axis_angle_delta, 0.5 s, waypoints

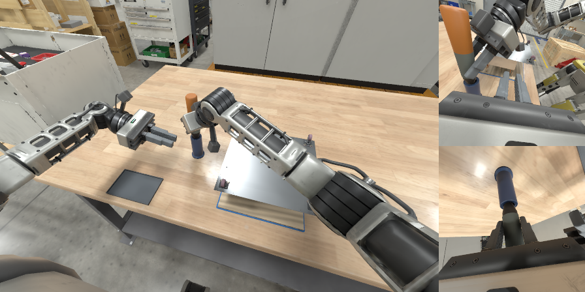R 529 219 137, 44 51 -73, -75 66 1, 34. L 426 249 159, 3 -97 -25, -100 -3 0, 13. Base. Head 16 46. Camera 118 22 506, 67 19 -72, 27 -96 0

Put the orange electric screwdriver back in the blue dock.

right position: -0.1 0.0 -0.3; rotation: 0.14 -0.93 0.34 0.1; gripper: 0.0
left position: 0.0 0.0 0.0; rotation: -0.73 -0.54 0.43 0.1
base: 0.0 0.0 0.0
head: 0.2 0.0
